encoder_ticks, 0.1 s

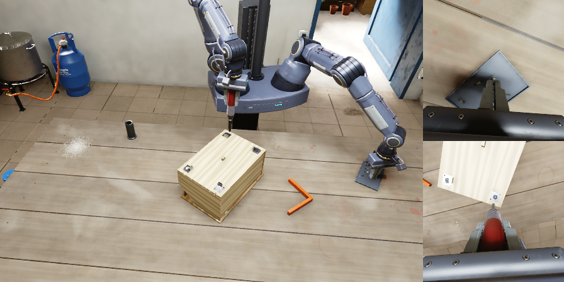R joints -66 2 -56 126 -21 59 46, 310 -209 314, -1 1 -100, -42 -91 0, 32. L joints -3 78 -56 67 49 51 133, 559 378 32, 0 -2 -100, -1 -100 2, 2. Torso joints 590. Base. Camera 1309 -476 1033, -73 14 -67, 18 98 1
1299,2068,1405,3481,1809,2718,2571,32,2012,2931,1408,2808,2607,2624,3558,2,590,0,0,2048

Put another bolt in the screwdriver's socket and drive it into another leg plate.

1303,2071,1403,3487,1810,2707,2567,22,1993,2884,1432,2859,2629,2649,3457,0,591,0,0,2048
